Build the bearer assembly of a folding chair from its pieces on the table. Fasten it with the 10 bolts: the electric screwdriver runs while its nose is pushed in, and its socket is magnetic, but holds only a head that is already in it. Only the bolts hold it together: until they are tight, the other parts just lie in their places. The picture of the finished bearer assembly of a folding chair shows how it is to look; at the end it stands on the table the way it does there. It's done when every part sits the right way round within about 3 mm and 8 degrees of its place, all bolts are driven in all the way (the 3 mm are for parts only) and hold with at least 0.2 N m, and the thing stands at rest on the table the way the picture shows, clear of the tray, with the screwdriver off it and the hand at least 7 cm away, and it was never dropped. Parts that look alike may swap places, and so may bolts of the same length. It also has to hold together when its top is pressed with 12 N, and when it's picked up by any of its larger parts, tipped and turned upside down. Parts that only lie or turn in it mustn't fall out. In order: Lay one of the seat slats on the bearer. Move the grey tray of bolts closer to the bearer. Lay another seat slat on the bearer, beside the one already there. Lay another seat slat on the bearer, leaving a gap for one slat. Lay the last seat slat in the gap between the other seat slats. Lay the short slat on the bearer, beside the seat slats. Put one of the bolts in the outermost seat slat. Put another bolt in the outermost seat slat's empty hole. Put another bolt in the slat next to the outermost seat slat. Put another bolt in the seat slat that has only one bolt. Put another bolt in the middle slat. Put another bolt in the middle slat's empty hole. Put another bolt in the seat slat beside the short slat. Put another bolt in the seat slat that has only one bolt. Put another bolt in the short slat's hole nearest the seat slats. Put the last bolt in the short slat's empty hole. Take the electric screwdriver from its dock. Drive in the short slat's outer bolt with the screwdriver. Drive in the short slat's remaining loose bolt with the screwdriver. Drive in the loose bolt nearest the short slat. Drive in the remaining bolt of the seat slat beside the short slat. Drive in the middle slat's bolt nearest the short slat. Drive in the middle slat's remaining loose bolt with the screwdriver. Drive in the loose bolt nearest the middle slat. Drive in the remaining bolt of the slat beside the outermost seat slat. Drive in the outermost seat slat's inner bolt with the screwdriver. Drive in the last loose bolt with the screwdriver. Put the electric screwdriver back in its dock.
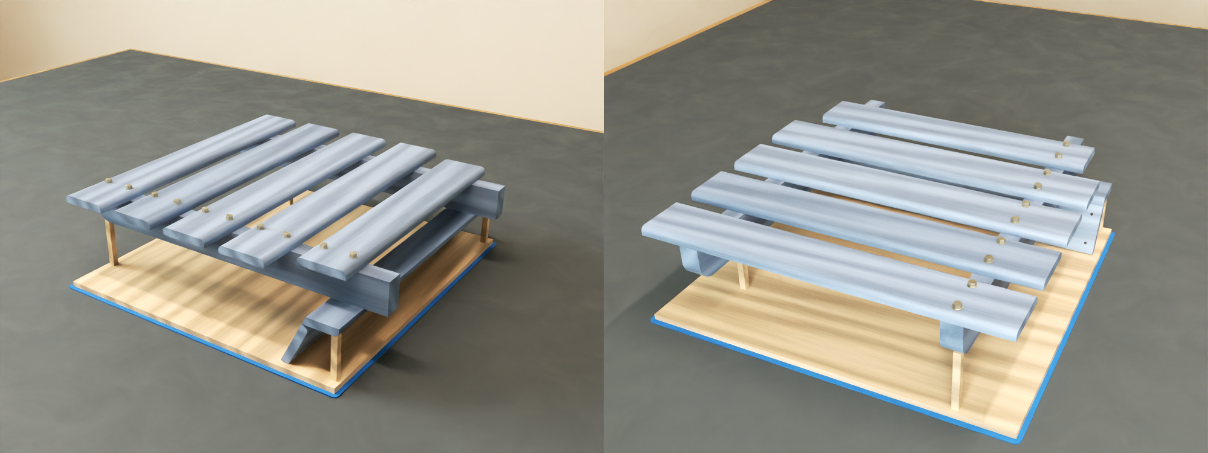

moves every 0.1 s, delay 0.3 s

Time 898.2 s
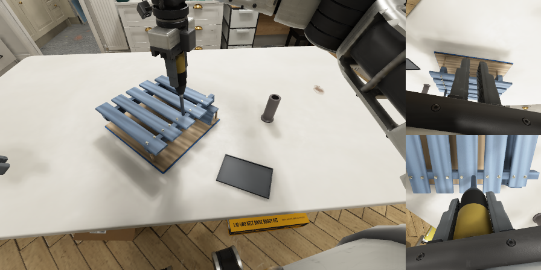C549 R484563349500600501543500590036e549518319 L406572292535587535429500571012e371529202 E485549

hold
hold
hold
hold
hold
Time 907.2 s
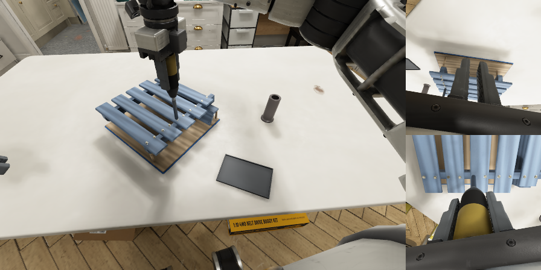C549 R480561343499600501543500590036e547517318 L406572291535587535429500571012e371529202 E485549

hold
R500504501
R500505500
R500506500
R501507500
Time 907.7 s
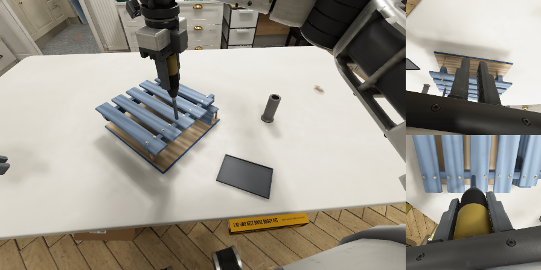C549 R480561343499600500543500590036e547517318 L406572291535587535429500571012e371529202 E485549

R501507499
R500507499
hold
R500505501
hold
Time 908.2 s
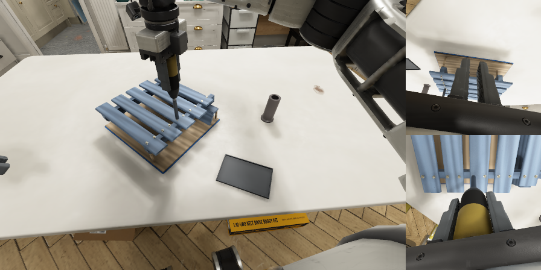C549 R480562343500600501543500590036e547518318 L406572292535587535429500571012e371529202 E485549

hold
R500505500
hold
hold
R500505500
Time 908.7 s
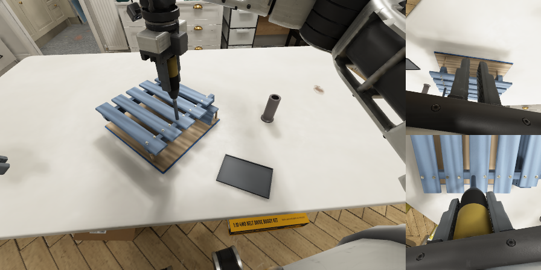C549 R480563343500600500543500590036e547518318 L406572292535587535429500571012e371529202 E485549

hold
hold
R500505500
hold
hold
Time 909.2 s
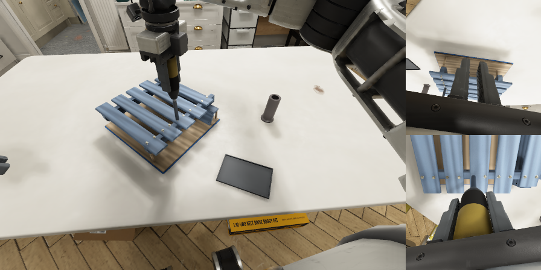C549 R480563343500600501543500590036e547518318 L406572292535587535429500571012e371529202 E485549

R500505500
hold
R500506500
hold
hold
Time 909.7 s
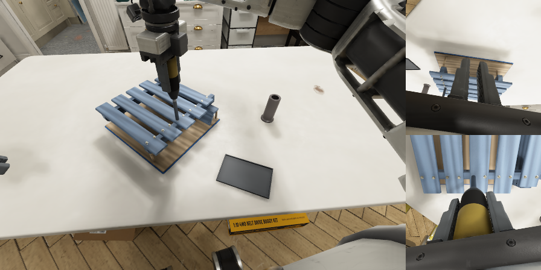C549 R480563343500600501543500590036e547518318 L406572292535587535429500571012e371529202 E485549

hold
hold
hold
hold
hold
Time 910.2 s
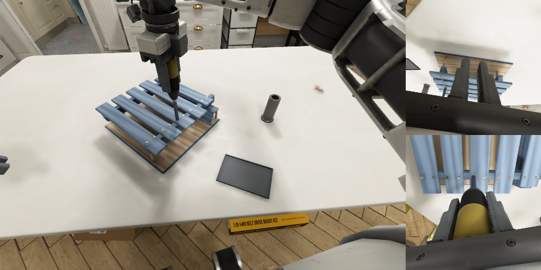C549 R480563343500600501543500590036e547518319 L406572292535587535429500571012e371529202 E485549

R500505500
R500506500
hold
hold
hold
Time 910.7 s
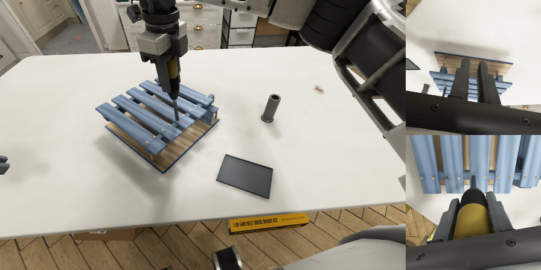C549 R480563343500600501543500590036e547518319 L406572292535587535429500571012e371529202 E485549

hold
R500506500
hold
hold
hold
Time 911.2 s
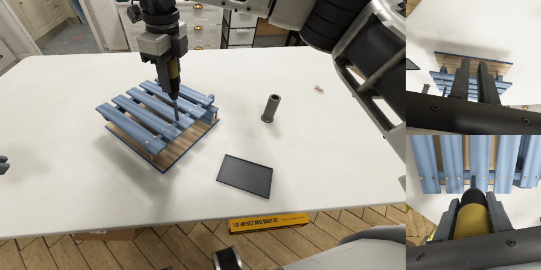C549 R480564343500600501543500590036e547518319 L406572292535587535429500571012e371529202 E485549

hold
hold
hold
hold
hold
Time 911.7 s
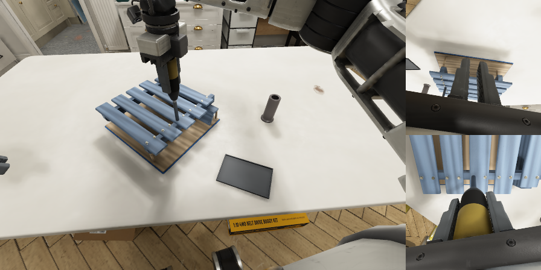C549 R480564343500600501543500590036e547518319 L406572292535587535429500571012e371529202 E485549

R500505501
hold
hold
hold
hold
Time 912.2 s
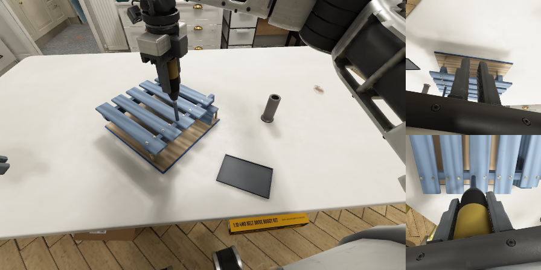C549 R480564344500600500543500590036e547518319 L406572292535587535429500571012e371529202 E485549

R500506501
hold
hold
R500505500
hold
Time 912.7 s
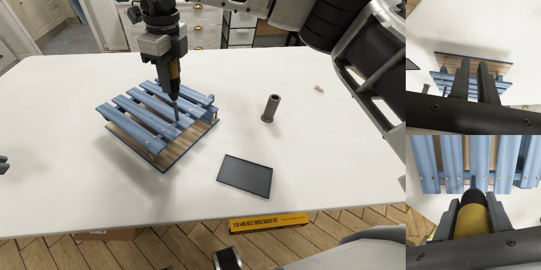C549 R480564344500600500542500591036e547518319 L406572292535587535429500571012e371529202 E485549

R500506500
hold
hold
hold
hold
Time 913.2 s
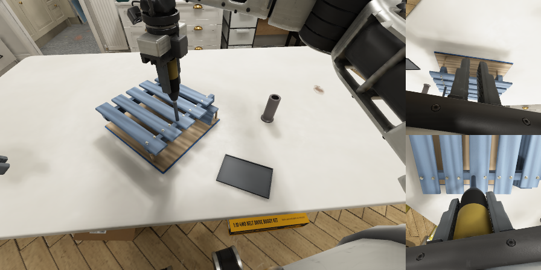C549 R480564343500600500543500590036e547518319 L406572292535587535429500571012e371529202 E485549

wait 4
R500504500
R500502500
R500499500
R500498500
R500499500
hold
R500499500
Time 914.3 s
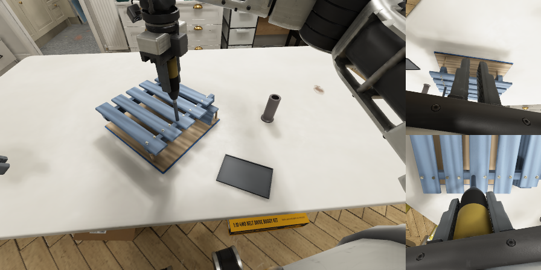C549 R480563343500600500543500590036e547518318 L406572291535587535429500571012e371529202 E485549

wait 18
R500498500
R500492499
R498486497
R492488489
R486497482
R488503484
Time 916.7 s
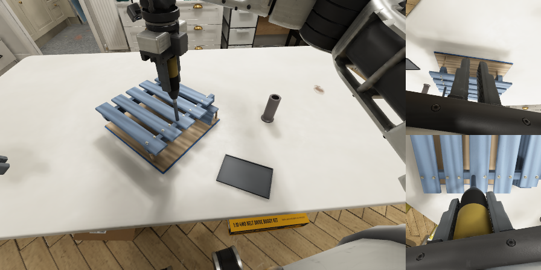C549 R480562343499600500543500590036e547517318 L406572291535587535429500571012e371529202 E485549

R493504491
R497506496
R499506499e500499500
R500504500
R500502501
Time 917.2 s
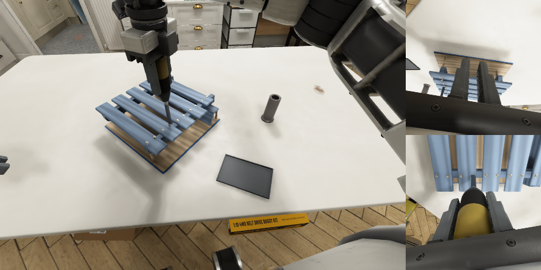C549 R475561337500600500543500590036e544516318 L406572291535587535429500571012e371529202 E485549

R499502500
hold
R499502499
hold
R500502499
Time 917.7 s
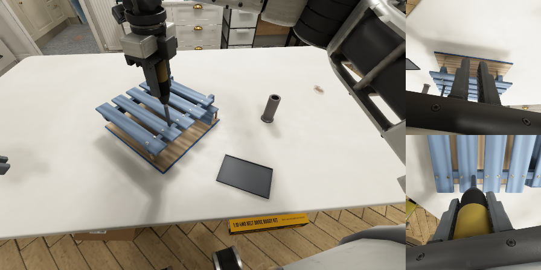C549 R475562337500600500543500590036e544516318 L406573291535587535429500571012e371529202 E485549

R501502499
R501501500
R501502501
R500502501
hold
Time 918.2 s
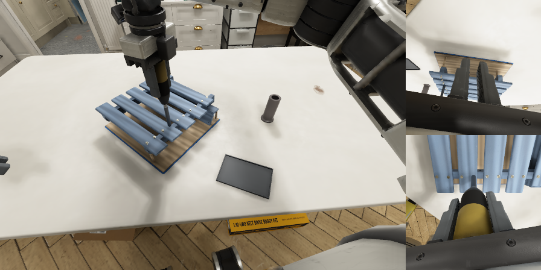C549 R475562337500600501543499590036e544516318 L406573291535587535429500571012e371529202 E485549

R499503500
R499505500
R500506500
R500506500
hold
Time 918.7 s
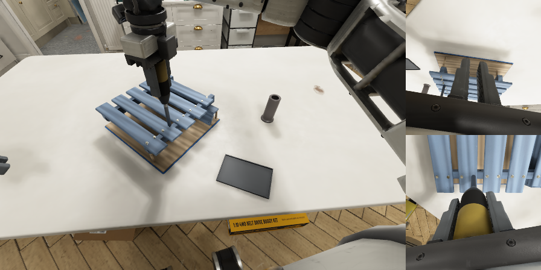C549 R475562337500600500543500590036e544516318 L406572291535587535429500571012e371529202 E485549

R500505500
hold
R500505500
hold
R500505500
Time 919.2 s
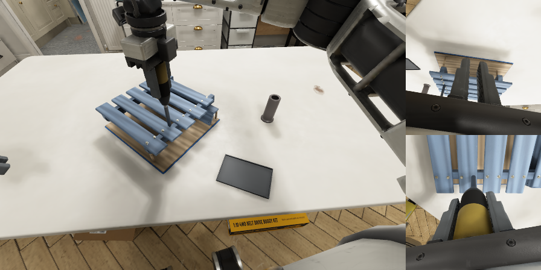C549 R475563337500600500543500590036e544517318 L406573292535587535429500571012e371529202 E485549

hold
hold
hold
R500505500
hold
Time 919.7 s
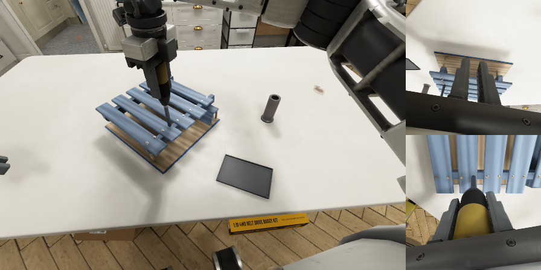C549 R475563337500600501543500590036e544517318 L406572292535587535429500571012e371529202 E485549

hold
R500505500
hold
hold
R500505500
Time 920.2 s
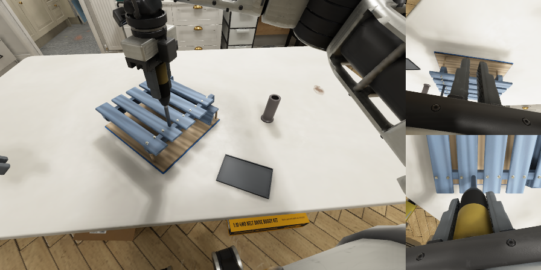C549 R475563337500600501543500590036e544517318 L406572292535587535429500571012e371529202 E485549

hold
hold
R500505500
hold
hold
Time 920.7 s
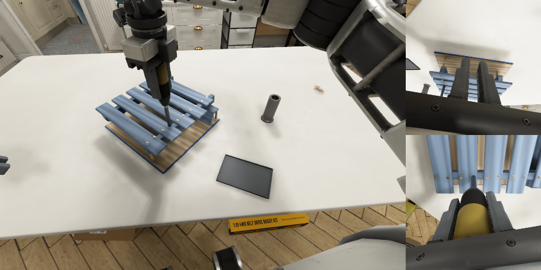C549 R475563337500600501543500590036e544517318 L406572292535587535429500571012e371529202 E485549

R500505500
hold
R499505500
hold
R500505500
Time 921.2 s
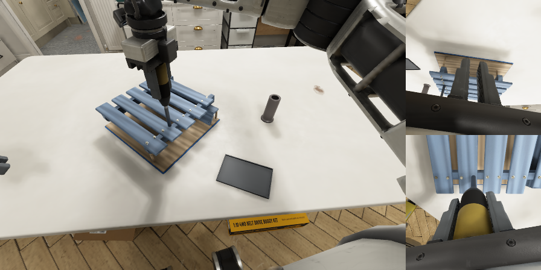C549 R475563337500600501543500590036e544517318 L406572292535587535429500571012e371529202 E485549

hold
hold
hold
R500505500
hold
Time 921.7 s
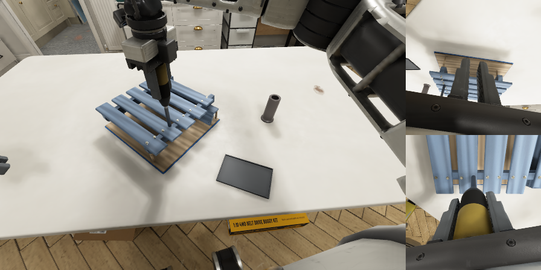C549 R475564337500600500543500590036e544517318 L406572292535587535429500571012e371529202 E485549

hold
R500505500
hold
hold
R500505500
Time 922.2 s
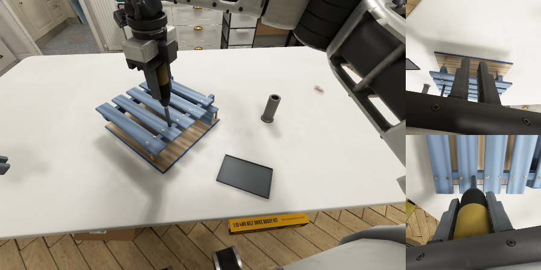C549 R475564337500600500543500590036e544517318 L406572292535587535429500571012e371529202 E485549

hold
hold
R500505500
hold
R500505500
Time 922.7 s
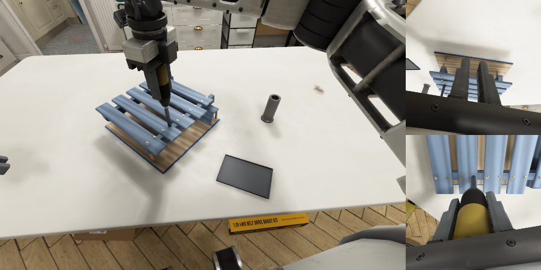C549 R475564337500600500543500590036e544517318 L406572292535587535429500571012e371529202 E485549

hold
R500505500
hold
R500505500
hold
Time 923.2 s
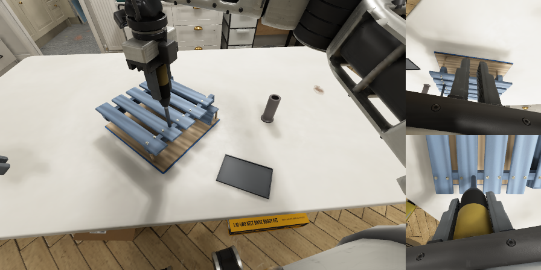C549 R475564337500600500543500590036e544517318 L406572292535587535429500571012e371529202 E485549

R500506500
hold
hold
hold
hold
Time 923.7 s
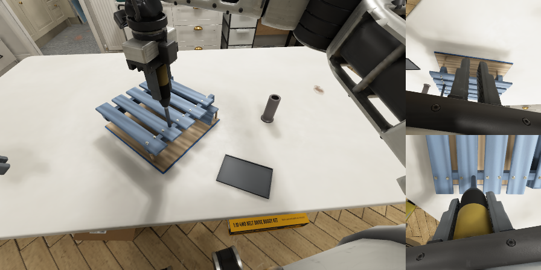C549 R475564337500600500543500590036e544517318 L406572292535587535429500571012e371529202 E485549

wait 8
R500504500
R500501500
R500498500
R500498500
R500499500
hold
hold
hold
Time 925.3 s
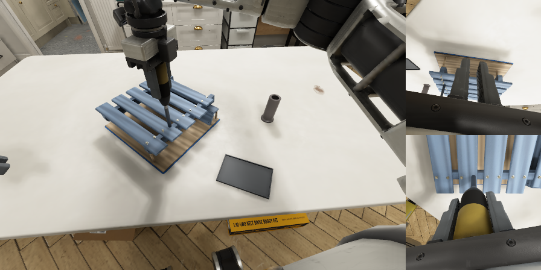C549 R475563337500600500543500590036e544517318 L406572291535587535429500571012e371529202 E485549

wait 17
R499499500
R499493499
R498487498
R493487491
R488494485
R488500487
R493504493
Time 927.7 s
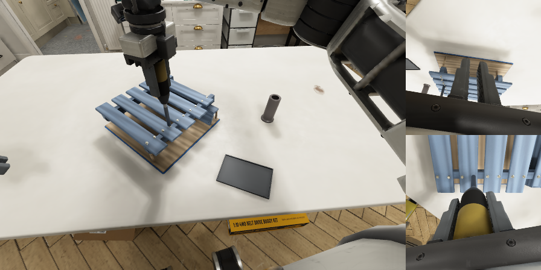C549 R474560336499600500543500590036e543515317 L406572291535587535429500571012e371529202 E485549

R498506498
R500506499
R501504500
hold
R500504500
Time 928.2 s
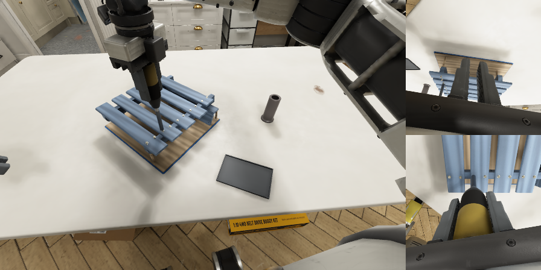C549 R470561332499600500543500590036e540515317 L406572291535587535429500571012e371529202 E485549

hold
R500503499
R501503498
R502503498
R502503499
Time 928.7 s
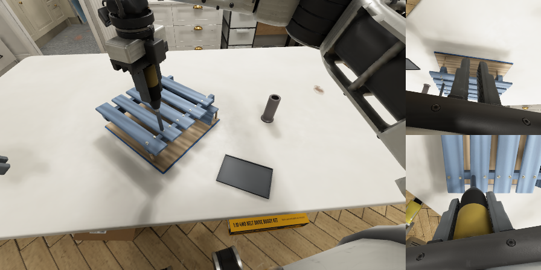C549 R470562332499600501543500590036e541516317 L406573291535587535429500571012e371529202 E485549

R502503500
hold
R501503501
R500503501
R500505500
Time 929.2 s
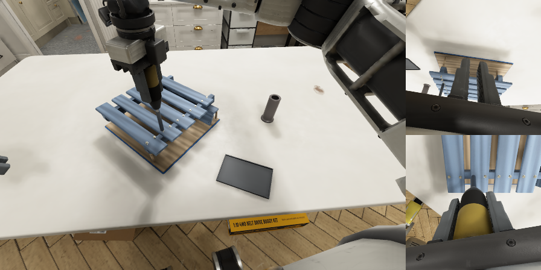C549 R471562332499600501543500590036e541516317 L406573291535587535429500571012e371529202 E485549

R500506500
R501507500
R501507500
R501507500
hold
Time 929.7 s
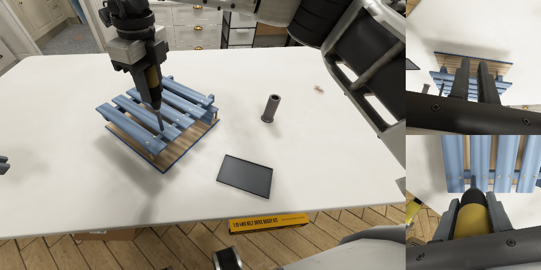C549 R470562332499600501543500590036e541516317 L406572292535587535429500571012e371529202 E485549

hold
hold
R500507500
hold
R499507500
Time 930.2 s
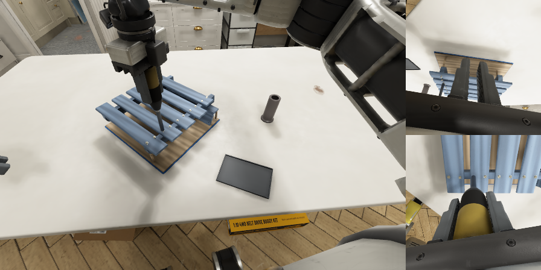C549 R471562332499600501543500590036e541516318 L406573292535587535429500571012e371529202 E485549

hold
hold
hold
R500506500
hold
